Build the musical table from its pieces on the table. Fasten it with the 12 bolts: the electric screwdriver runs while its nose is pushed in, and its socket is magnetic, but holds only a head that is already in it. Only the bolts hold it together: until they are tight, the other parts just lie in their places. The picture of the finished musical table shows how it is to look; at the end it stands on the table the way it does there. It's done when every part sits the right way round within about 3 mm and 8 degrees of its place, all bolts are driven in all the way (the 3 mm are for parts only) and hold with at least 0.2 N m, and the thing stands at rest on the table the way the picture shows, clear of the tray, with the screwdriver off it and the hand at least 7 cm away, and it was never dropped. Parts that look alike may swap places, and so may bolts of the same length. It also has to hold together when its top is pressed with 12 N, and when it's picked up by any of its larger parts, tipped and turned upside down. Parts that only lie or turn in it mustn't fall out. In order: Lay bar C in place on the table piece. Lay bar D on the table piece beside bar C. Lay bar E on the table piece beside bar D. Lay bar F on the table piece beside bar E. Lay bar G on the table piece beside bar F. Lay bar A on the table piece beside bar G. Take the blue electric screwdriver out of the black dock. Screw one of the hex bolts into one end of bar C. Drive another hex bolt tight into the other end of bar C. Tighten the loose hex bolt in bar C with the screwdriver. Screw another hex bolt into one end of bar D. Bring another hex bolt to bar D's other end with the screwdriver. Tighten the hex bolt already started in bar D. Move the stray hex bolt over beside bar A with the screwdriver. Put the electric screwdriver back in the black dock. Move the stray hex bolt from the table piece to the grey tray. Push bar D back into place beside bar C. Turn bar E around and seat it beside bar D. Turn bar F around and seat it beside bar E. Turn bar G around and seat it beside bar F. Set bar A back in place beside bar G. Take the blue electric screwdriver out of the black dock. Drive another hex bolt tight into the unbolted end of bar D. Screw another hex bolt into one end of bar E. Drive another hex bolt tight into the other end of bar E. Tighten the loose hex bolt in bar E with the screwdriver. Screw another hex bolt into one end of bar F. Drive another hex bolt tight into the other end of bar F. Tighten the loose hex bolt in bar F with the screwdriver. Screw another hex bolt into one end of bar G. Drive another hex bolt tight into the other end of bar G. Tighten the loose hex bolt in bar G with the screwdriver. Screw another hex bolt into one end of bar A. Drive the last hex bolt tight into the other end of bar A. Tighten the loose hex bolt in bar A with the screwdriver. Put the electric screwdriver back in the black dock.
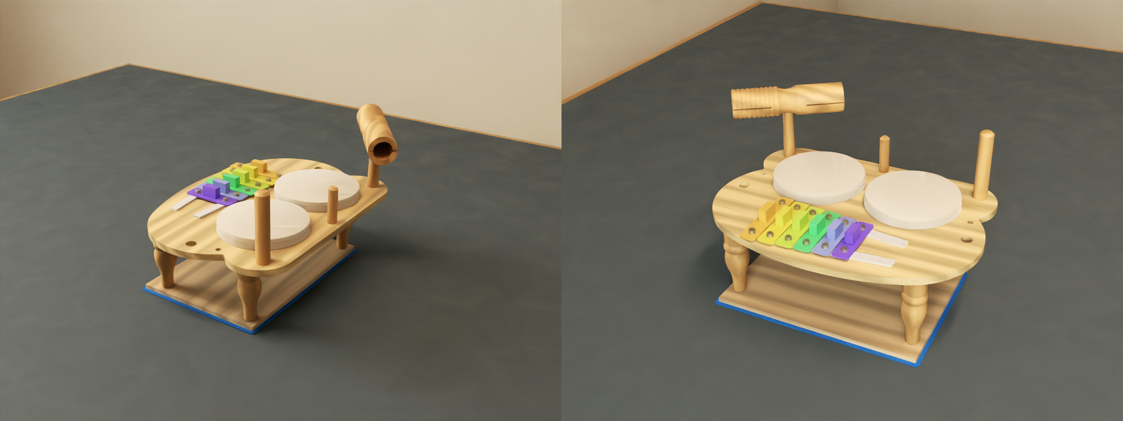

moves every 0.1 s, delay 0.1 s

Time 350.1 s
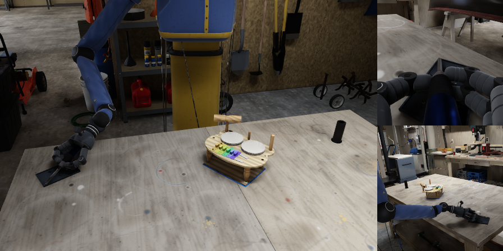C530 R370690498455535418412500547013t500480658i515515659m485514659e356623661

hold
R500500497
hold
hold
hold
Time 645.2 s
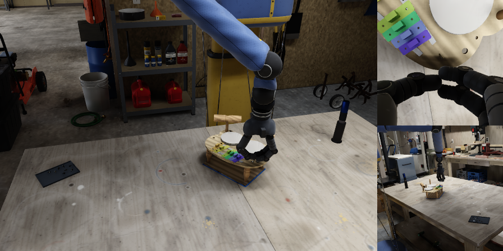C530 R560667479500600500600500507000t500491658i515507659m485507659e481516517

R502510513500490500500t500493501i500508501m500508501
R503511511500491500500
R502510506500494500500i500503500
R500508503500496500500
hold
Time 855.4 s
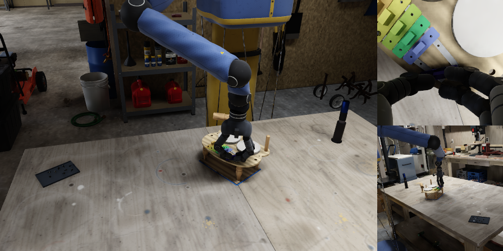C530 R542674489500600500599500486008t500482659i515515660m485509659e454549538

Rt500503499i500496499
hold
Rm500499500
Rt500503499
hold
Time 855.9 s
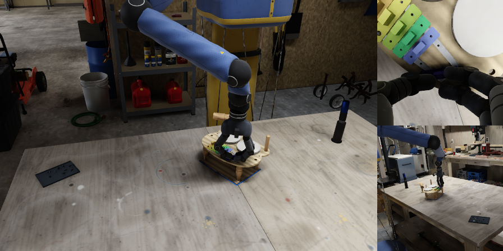C530 R542674489500600500599500486006t500483659i515515660m485508659e454549538

hold
hold
Rt500503499i500496499m500499500
R501498501
R501491502
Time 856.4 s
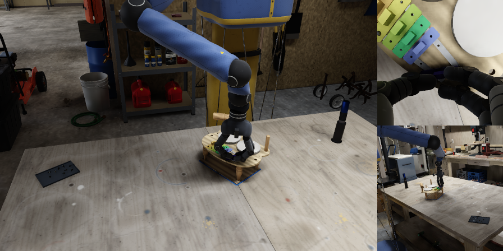C530 R542674489500600500599500486005t500483659i515514661m485507659e454549538

R501483504t500503498
R500481506500493500500i500495498
R498486508500485500500e495489499
R498492510500480500500
R498494510500478500500
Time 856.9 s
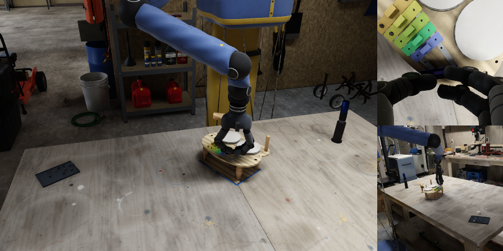C530 R542668492500600499600500497005t500484659i515514661m485507659e452545538

R497497511501479501500
R497498509501482500500
R498501509500488500500
R498504508500494500500i500495497
R499504506
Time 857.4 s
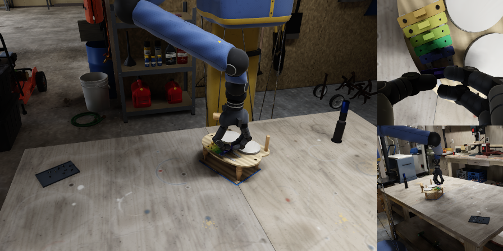C530 R540667496500600500595500531005t500484659i515514661m485507659e449542539

hold
hold
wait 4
Rt500503499
hold
hold
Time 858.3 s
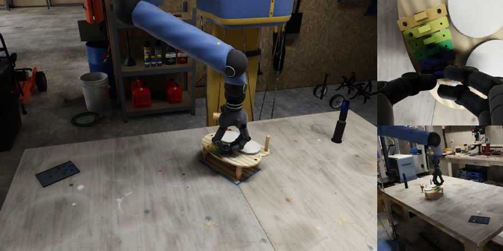C530 R540669497500600500594500533005t500484659i515514661m485507659e449543540

hold
hold
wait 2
R501499501500499500500
R502501500500495500500
R502503500499492500500
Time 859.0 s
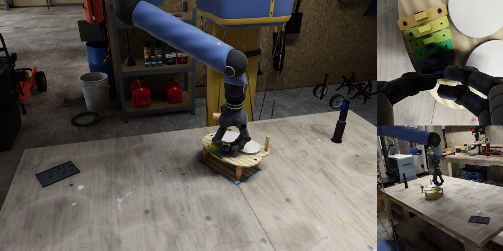C530 R540669497500600500593499536005t500483659i515514661m485507659e449543540

R502503500499492500500
R502503501500493500500
R503502501500494500500
R502502501500496500500
R502503501500498500500
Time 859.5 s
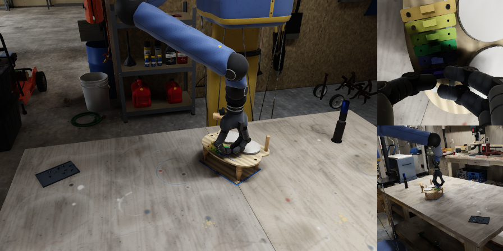C530 R541671497501600500588500547005t500483659i515514661m485507659e450544539

R501502501
R501501501
R500500501
R500500502
hold
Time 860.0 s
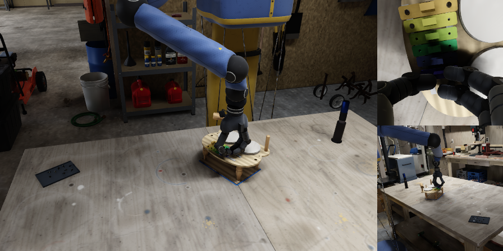C530 R541673497501600500588499548005t500483659i515514661m485507659e451545539

R500500501
hold
hold
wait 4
R501498501500499501500
hold
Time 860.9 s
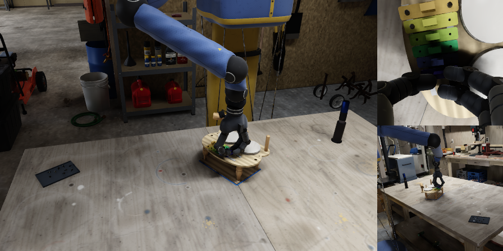C530 R540673497500600500588500548005t500483659i515514661m485507659e450545539

hold
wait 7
R500499502
R500499502500499500500
R500499502500497500500
R500498502499496500500
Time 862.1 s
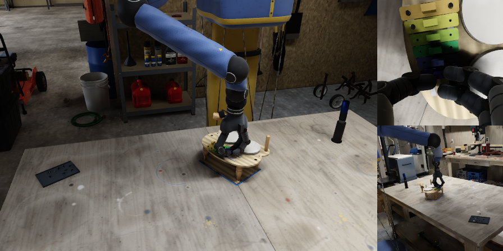C530 R540674497500600500587500549005t500483659i515514661m485507659e451545539

R500498503499496500500
hold
R501498502500499500500t500501499i500498499
R501498501t500499500i500501500
Rt500498500i500502500m500502500
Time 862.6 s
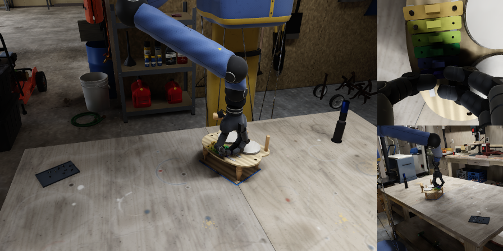C530 R540673498500600500584500554005t500483659i515514661m485507659e450545539

Rt500496500i500504500m500504500
Rt500494500i500506500m500513501
Rt500496500i500505500
Ri500503499
Rm500504500
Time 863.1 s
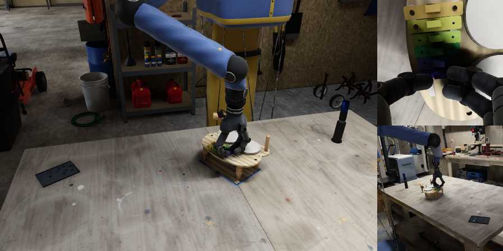C530 R540673498500600500584500554019t500477659i515520661m485517660e450545539

hold
Rm500501500
R500497501
R500495501e499496498
R501491501
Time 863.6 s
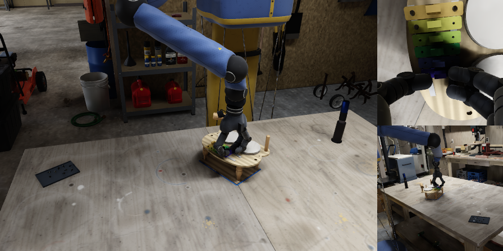C530 R540673497500600500584500554021t500477659i515521660m485520660e450544539

R502488501
R503485499
R503484496
R503488496
hold
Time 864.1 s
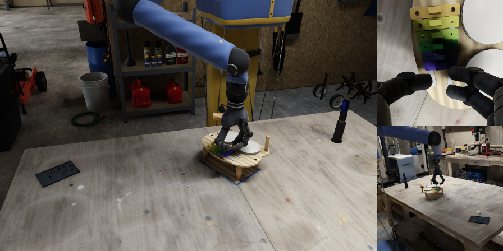C530 R541667496500600499584500554021t500477659i515521660m485520660e450541538

hold
hold
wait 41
Ri500501500m500501500
R501492501t500499499m500502500
R501481501t500500499m500501500
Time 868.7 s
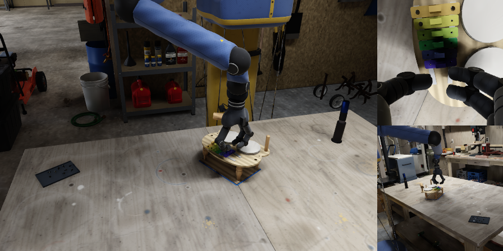C530 R541666496500600500584500554022t500477659i515521660m485521660e450541538

R501468501t500497500i500503500m500503500
R502459502t500499500i500501500m500501500
R507455504t500495500i500505500m500505500e497479496
R514454507t500499500i500501500m500501500
R524459511t500494500i500506500m500506500e512476486
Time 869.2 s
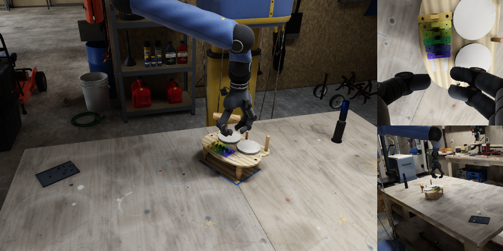C530 R543647497500600499584500554028t500474659i515525660m485525660e447533537

R534468515t500498500i500501500m500501500e523466478
R542477518t500493500i500507500m500507500e533459473
R546486520501500500500t500498500i500502500m500502500e540460473
R546492521t500495500i500506500m500506500e541472476
R545495522e542480479
